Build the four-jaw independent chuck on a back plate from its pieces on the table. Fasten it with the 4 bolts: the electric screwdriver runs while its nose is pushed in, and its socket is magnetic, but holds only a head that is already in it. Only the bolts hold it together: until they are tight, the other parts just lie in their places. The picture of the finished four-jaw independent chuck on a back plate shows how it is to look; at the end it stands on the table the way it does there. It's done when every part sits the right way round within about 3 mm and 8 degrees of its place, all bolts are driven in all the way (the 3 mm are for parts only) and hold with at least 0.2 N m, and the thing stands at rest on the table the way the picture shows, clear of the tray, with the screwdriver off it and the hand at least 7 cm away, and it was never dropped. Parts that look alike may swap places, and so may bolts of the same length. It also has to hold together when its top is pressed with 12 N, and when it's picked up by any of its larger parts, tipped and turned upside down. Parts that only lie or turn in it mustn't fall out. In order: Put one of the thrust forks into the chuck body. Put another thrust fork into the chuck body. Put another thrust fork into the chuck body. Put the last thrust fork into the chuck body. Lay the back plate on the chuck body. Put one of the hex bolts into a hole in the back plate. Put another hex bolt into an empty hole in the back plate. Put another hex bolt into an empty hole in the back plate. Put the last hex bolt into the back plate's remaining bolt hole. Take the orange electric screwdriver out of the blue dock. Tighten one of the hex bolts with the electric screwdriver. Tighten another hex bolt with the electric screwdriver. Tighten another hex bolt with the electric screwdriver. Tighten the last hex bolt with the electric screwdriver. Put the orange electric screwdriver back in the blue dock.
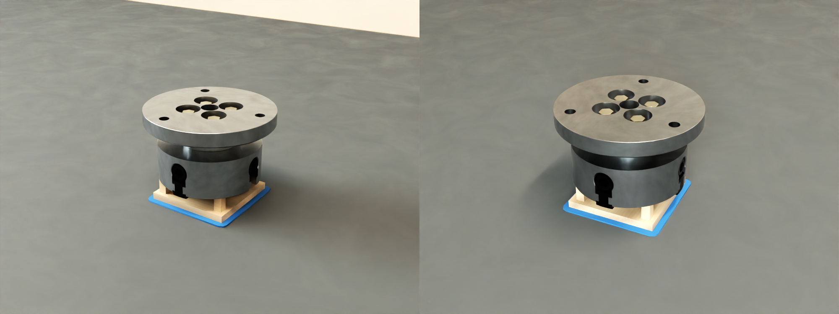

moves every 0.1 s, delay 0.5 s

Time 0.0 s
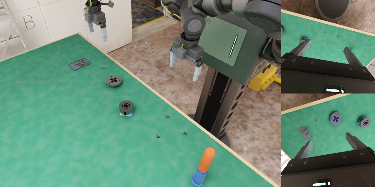C545 R446636495500600500565500424110e479549545 L542637423500600500566500425110e572546372

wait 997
R500500498 L501500499 B500500504
R500500494500499500500 L502500498500499500500 B500500511
R499500487500498500500 L504500495500498500500 B500500520
R499499481500497500500 L507500492500497500500 B500500528
R499499478500496500500 L508500490500496500500 B500500536
R500499478500496500500 L508500491500496500500 B500500542
R501500480500496500500 L508500493500496500500 B500500549
R502500481500496500500 L508500494500497500500 B500500555
R503500481500496500500 L508499494500497500500 B500500561
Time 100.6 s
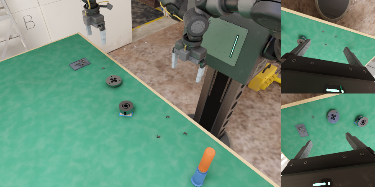C545 R445637486501600500570499428110e477548540 L545637420500600499570499429110e575546370

R503499482500497500500 L508500495500497500500 B500500567
R504499483500497501500 L508500496500497500500 B500500572
R505499486 L507500496500497500500 B500500575
R505500489500498500500 L506500497500498500500 B500500578
R504499491 L505500499500498500500 B500500582
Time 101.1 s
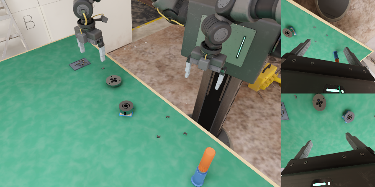C545 R447637448501600500585499447110e468547509 L560637408500600500585499447110e596546364

R505499492499498500500 L505500499500498500500 B500500584
R505499493 L505499499 B500500584
R504500496500499500500 L504499500500499500500 B500500586
R502500498500499500500 B500500586
R501500499 B500500586
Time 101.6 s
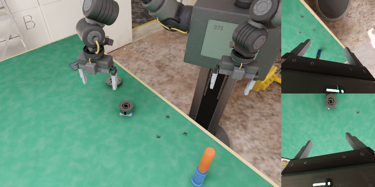C545 R464637400501600501597500476110e466546465 L583637397500600500597499476110e629546364

R500500500 B500500583
R498499502 L499500501 B500500581
R496499504500501500500 L498500500 B500500579
R495499505 L497500500500501500500 B500500574
R492500506500502500500 L495500499500502500500 B500500570
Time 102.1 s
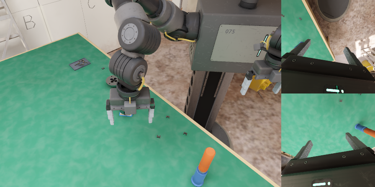C545 R496636358500600500600500510110e477545420 L609637395500600500600500510110e664546378

R490500505500502500500 L494500499500502500500 B500500565
R488500505500503500500 L494500498500502500500 B500500559
R487500506 L494500498500503500500 B500500554
R486500506500503500500 L493500497500503500500 B500500547
R484500506500503500500 L492499497500503500500 B500500540
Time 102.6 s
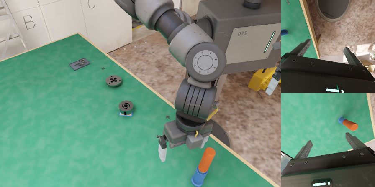C545 R532636333500600500593500537110e498545387 L631637400500600500593500537110e689546399

R482500506500504500500 L491499496500503500500 B500500533
R481500506500503500500 L491500495500503500500 B500500525
R480500506500503500500 L491500495500504500500 B500500518
R480500506500504500500 L491500495499504500500 B500500510
R480500506500504500500 L491500495499504500500 B497500503
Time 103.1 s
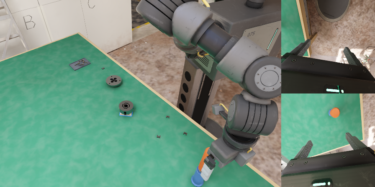C545 R556636323500600500586500551110e513546368 L643637405500600500586500551110e700546418

R481500506500504500500 L491500496500503500500 B486500500
R485499506 L492499497500502500500 B470500499
R489498507 B455500499
L496498505499501499500 B448500499
B448500500
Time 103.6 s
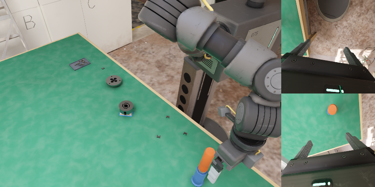C545 R557636323500600500586500552110e514547365 L643637406500600500585500552110e701547424

B453500500
B465500500
B482500500
R502501497501501500500 B494500497
R499501498 L501501496500501501500 B500500492
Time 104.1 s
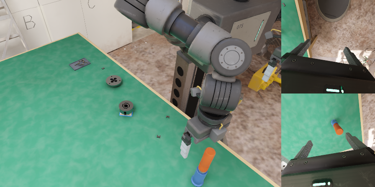C545 R542636342501600500587499549110e501549382 L631636422501600500587499549110e689547437

R493501501500502500500 L497500496500502501500 B501500484
R485500506500503500500 L492499497500503500500 B501500476
R479499509500504500500 L488499498500503499500 B500500468
R479500510500504500500 L489500497500504499500 B500500461
R481500509500503500500 L490500497500504500500 B500500455
